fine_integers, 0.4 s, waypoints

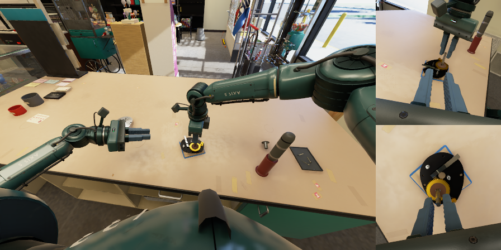R 476 28 80, 1 1 -100, 100 -3 1, 16. L 423 209 135, 40 -88 -26, -91 -42 0, 19. Base. Camera 111 11 503, 72 10 -69, 14 -99 0
47558,2835,7957,22510,21900,217,1613,42320,20908,13545,17515,-11234,13362,1867,0,0,0

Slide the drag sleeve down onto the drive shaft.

47570,2817,11006,22512,21903,225,1613,42315,20902,13562,17518,-11235,13363,1867,-6,-12,-1
